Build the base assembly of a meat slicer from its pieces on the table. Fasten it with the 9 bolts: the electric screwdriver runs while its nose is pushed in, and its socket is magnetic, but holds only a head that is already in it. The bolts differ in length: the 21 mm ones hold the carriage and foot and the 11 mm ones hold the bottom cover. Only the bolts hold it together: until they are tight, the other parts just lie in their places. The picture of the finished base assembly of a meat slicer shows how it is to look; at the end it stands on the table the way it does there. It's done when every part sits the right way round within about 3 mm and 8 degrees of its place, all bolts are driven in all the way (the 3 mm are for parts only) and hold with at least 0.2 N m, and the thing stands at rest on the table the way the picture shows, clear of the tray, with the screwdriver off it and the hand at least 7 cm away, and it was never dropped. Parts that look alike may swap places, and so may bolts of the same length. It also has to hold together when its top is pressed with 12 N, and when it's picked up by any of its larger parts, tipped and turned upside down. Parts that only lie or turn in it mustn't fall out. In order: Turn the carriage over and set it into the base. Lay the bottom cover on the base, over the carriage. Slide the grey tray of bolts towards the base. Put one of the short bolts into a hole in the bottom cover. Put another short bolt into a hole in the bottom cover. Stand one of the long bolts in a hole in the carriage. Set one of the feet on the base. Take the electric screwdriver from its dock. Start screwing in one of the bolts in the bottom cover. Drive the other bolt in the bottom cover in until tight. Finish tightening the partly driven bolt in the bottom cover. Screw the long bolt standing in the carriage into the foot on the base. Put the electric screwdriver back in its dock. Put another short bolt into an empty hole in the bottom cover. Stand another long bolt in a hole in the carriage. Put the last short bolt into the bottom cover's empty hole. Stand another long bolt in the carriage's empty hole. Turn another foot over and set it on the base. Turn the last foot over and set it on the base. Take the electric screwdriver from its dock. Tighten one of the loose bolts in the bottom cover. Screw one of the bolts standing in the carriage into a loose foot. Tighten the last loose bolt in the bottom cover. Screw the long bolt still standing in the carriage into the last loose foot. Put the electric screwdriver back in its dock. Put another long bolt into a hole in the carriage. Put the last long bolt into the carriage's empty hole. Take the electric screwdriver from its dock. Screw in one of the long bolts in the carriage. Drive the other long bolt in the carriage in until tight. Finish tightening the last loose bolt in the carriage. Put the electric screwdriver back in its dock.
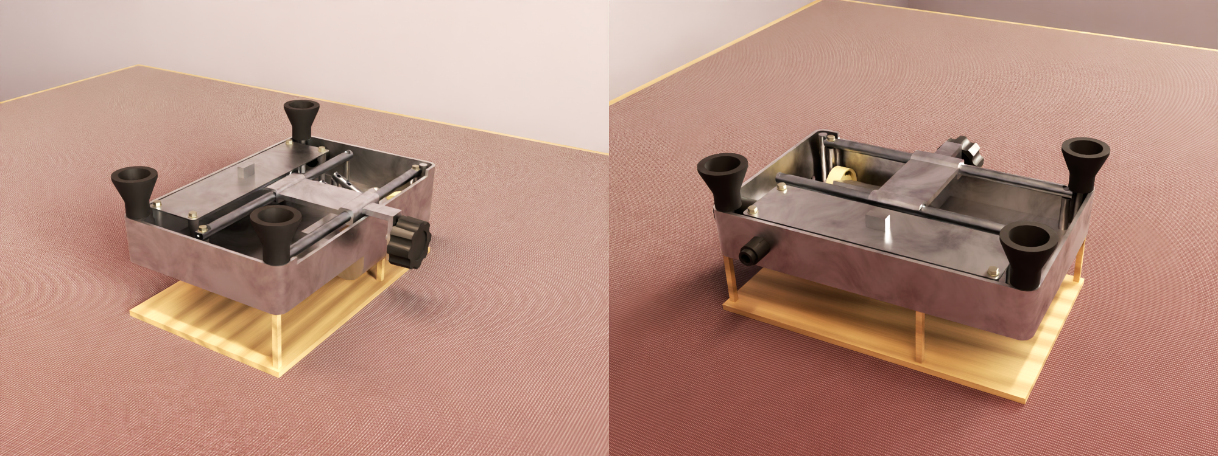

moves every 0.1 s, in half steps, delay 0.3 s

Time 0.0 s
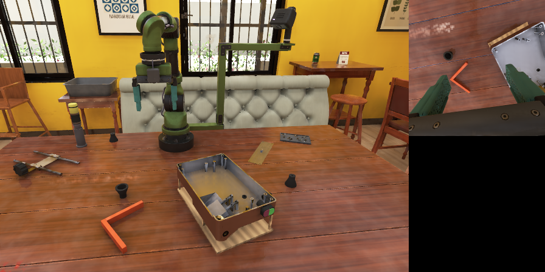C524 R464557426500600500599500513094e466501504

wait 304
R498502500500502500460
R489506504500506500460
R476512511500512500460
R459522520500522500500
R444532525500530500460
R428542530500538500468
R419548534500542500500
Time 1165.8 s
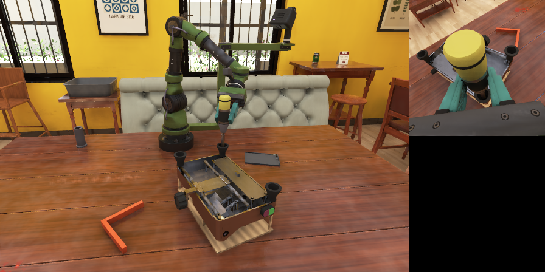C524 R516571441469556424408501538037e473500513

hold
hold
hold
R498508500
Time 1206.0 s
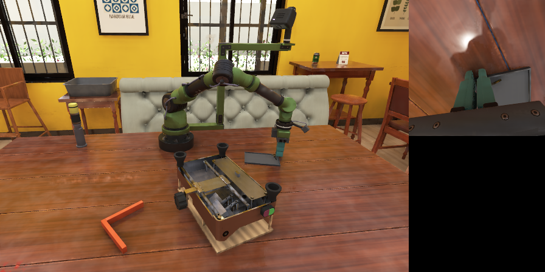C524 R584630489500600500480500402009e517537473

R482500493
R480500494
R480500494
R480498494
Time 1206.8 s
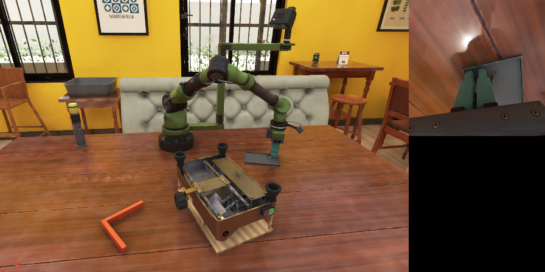C524 R577630487500600500480500402009e512534471

hold
hold
hold
hold
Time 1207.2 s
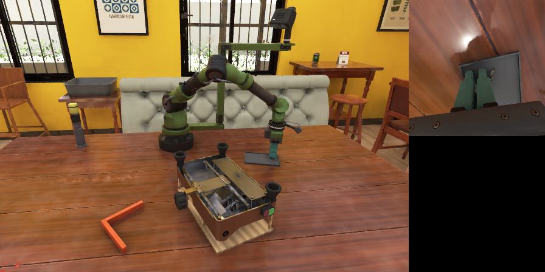C524 R576630486500600500480500402009e511533471

hold
hold
hold
hold
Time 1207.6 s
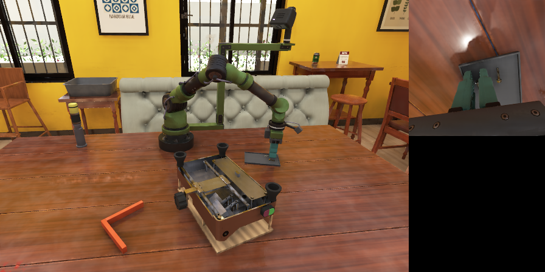C524 R576630486500600500480500402013e511533471

hold
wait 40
R500502498500502500500
R500504498500506500500
R500506500500506500500
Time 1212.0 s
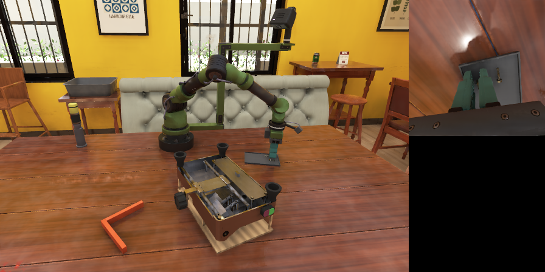C524 R576630486500600500480500402013e511533471

hold
hold
R500500500500500500487
hold
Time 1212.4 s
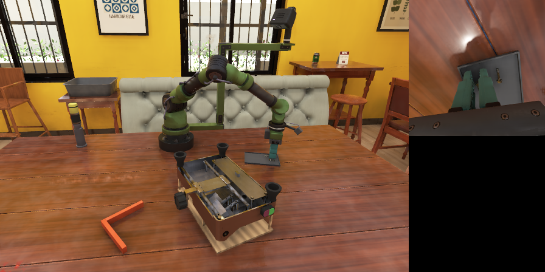C524 R576631486500600500477500403013e511533470

hold
hold
hold
hold
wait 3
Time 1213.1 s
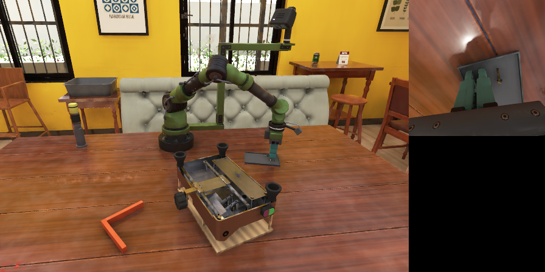C524 R576631486500600500477500403008e511534470

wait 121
R500494500
R500488498500502500500
R497478494500510502500
R494472489501518504500
R490468480503532507500
R484464469506548509500
R481464463506562511500
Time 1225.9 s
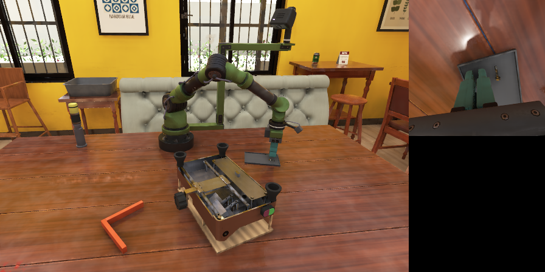C524 R576628486499600500474500404008e510532471

R478466459508570511500
R478470457510572510500
R478472457511574512500
R478474457511574514500
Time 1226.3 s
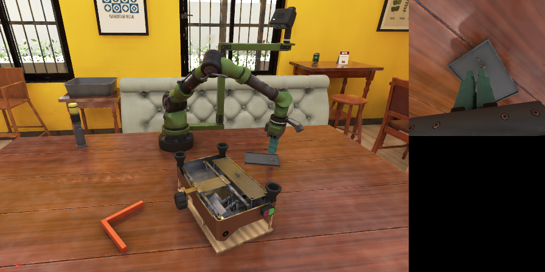C524 R572620480494600505442500419008e506529471

R478478457509574515500
R478480457509574515500
R478480457511572514500
R480480457511572514500
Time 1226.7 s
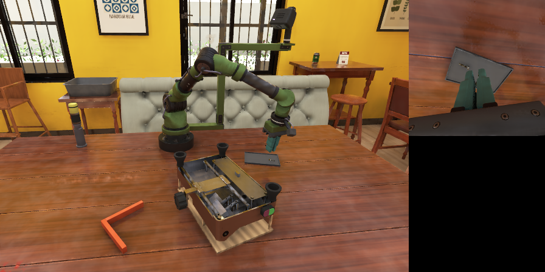C524 R567614470491598518407498463008e501527469

R480482457511574516500
R479482455511572516500
R479484455512572518500
R480484457514572518500
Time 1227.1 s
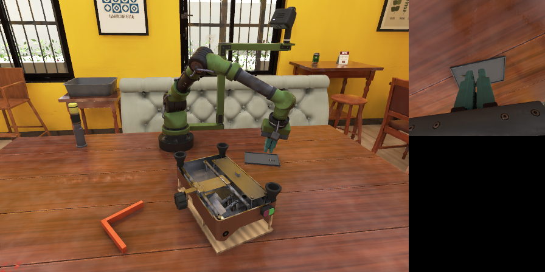C524 R562609461494595530403488519008e497526467

R481484455516570517500
R483484454516570517500
R481486455516568517500
R481486457516566517500
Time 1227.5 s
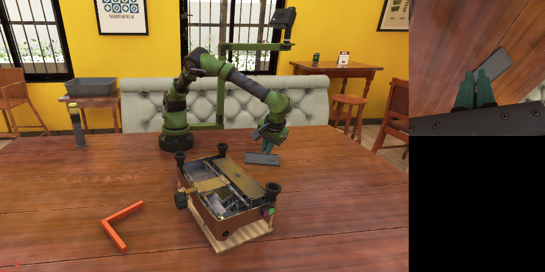C524 R558605451502592540430472566008e493526464

R483486456518564517500
R483488456519562515500
R481488455519562515500
R481488455519560515500
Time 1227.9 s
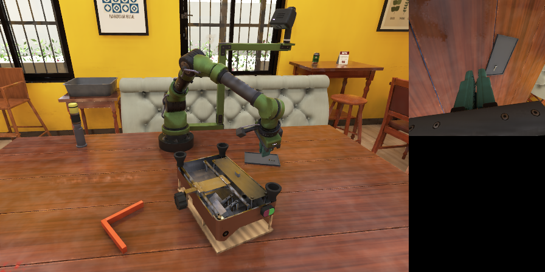C524 R554602441513587547477456587008e490527462

R481488457519556515500
R481490457519554515500
R482490459521552512500
R483490456522550510500
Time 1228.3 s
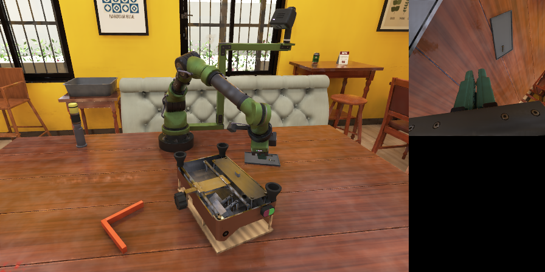C524 R550599431527582551524443579008e487529459

R483492456522550510500
R481492457522548510500
R481490455522548508500
R481492457522548508500
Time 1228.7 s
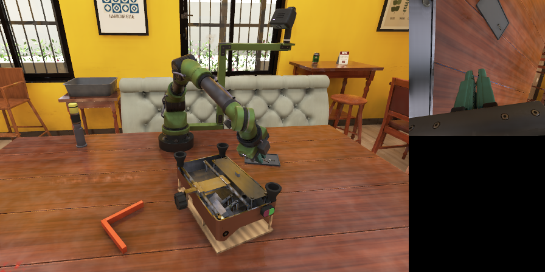C524 R546596421540577550557437552008e484531457

R479492455524546510500
R479492455526544507500
R479492455525546505500
R477492456527546505500
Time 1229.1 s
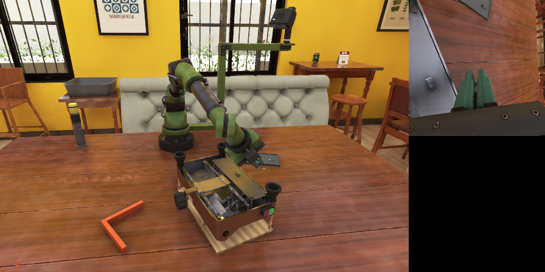C524 R541594412552572546575435516008e481533454

R475492454529546503500
R472492450531548502500
R469494447533548504500
R469494447535548501500
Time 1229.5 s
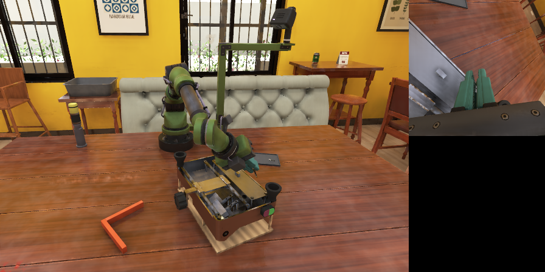C524 R536593401564566540576440475008e477537451

R467496445536550499500
R462498442540552496500
R460500439542552494500
R458506439543550492500
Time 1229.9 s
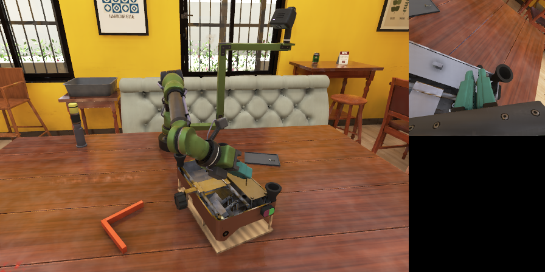C524 R530591390576558530561454436008e473541448

R456510439543548490500
R462514448537542489500
R468516459529534490500
R479514474517522493500
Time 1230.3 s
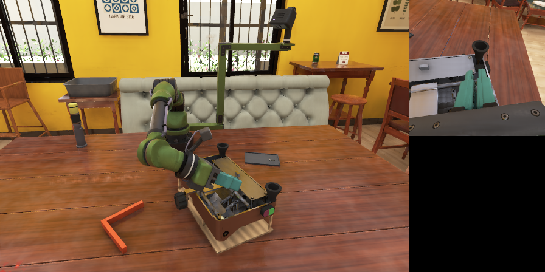C524 R521591377587547515528478406008e468548445

R491512487509510494500
hold
R500502498500502500500
hold
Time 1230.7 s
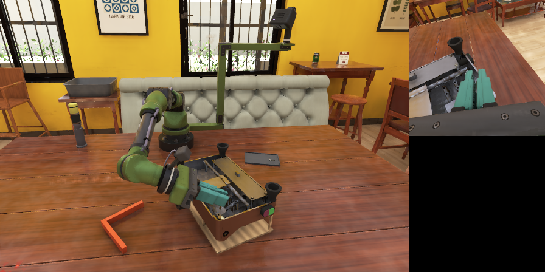C524 R513594368592539502502499400008e463553443

hold
hold
hold
hold
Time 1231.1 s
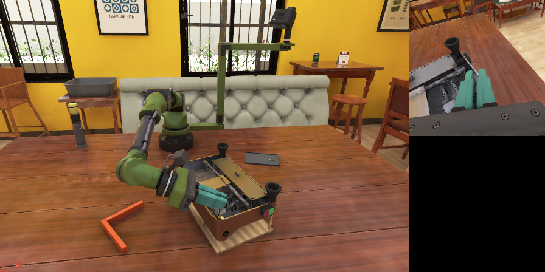C524 R513595367593538500500500400008e463554442

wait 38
R498502500
R498506500
R498508498
R498506498
R498506500
R500506500
R500508500
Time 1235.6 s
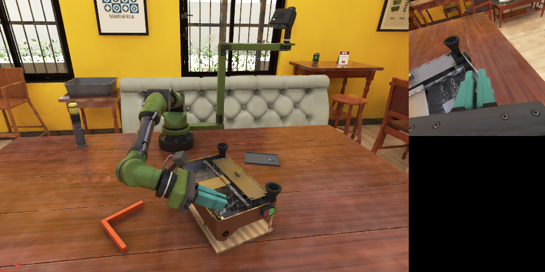C524 R513596367593538500500500400008e463555442

R500508500
R502506500
hold
R504506499
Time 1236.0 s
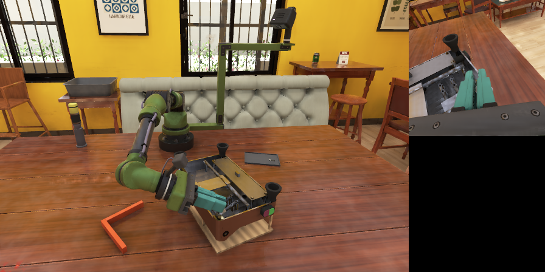C524 R513598367593538500500500400008e463555442

R504506499500500500500
R500506500500498488500
R496506501501500475500
R494506499501500471500
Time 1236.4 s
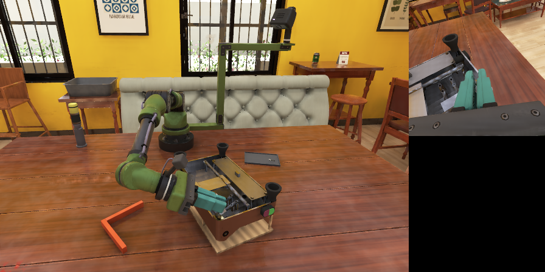C524 R513598367593537500500500400008e463556442

R494508499501500475500
R496508501500500488500
R498510500500500498500
hold
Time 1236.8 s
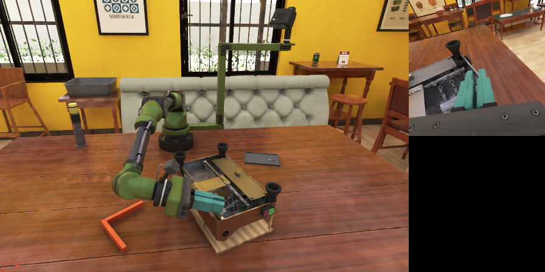C524 R512597367597522501500500400008e459561441

hold
hold
R500508502501500506500
R502506502500500510500
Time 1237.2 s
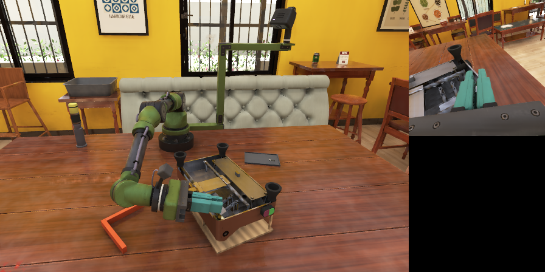C524 R511597367599516500500500400008e458564440

R504502501501500516500
R504496501501500524500
R506492501501500526500
R506490501500500520500
R502494502499500515500
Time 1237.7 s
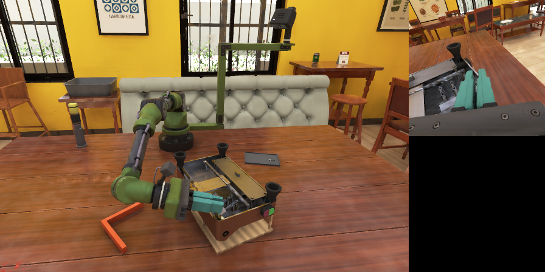C524 R512597367598522500500500400008e459561441

hold
hold
R500500500
hold
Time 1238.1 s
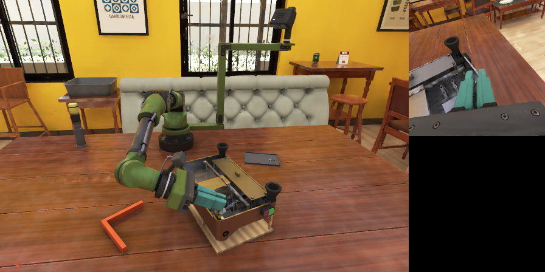C524 R513596367593537500500500400008e463555442

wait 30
R500504500
R500508500
R500510500
R500508500
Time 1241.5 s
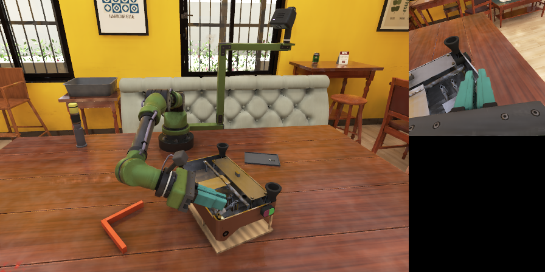C524 R513596367593538500500500400008e463554442

R500506500
R500506500
hold
R502504502
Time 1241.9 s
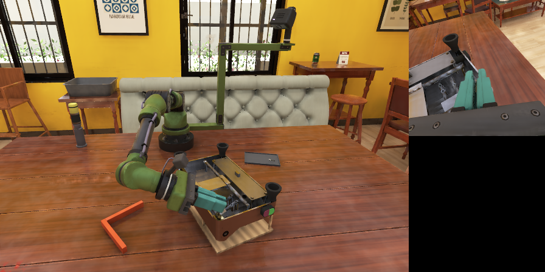C524 R513598367593538500500500400008e463555442

hold
R504500501
hold
R504500499
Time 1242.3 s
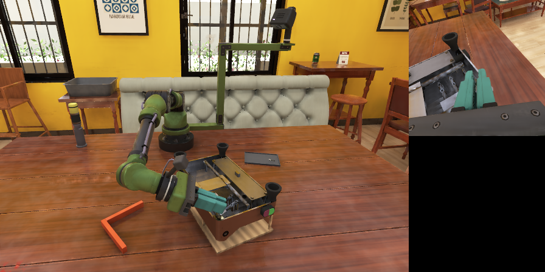C524 R513598367593538500500500400008e463556442

R504500497
R501500496
R500500498501500496500
R498500498500500492500
R496500501499500484500
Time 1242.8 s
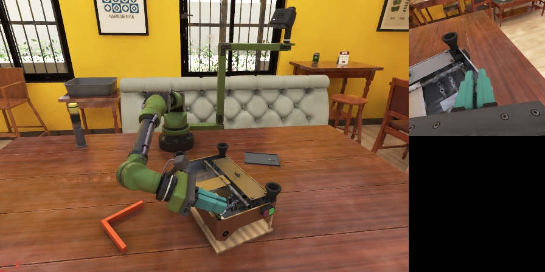C524 R513598367592538500500500400008e463556442

R494500501500500478500
R494500501501500475500
R494500499500500478500
R496500501499500486500
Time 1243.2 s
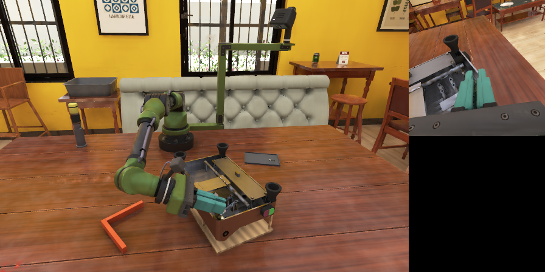C524 R512598367595532501501500400008e461559441

hold
hold
hold
hold
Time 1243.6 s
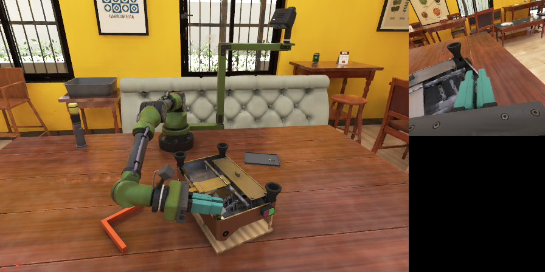C524 R511598367599517501501500400008e458564440

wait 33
R500502500
R500506500
R498508500502500498500
R498506500501500496500
R498504500
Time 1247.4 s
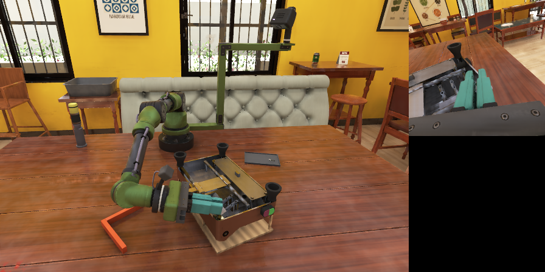C524 R511599367599516501501500400008e458564440

R500502500
hold
hold
hold
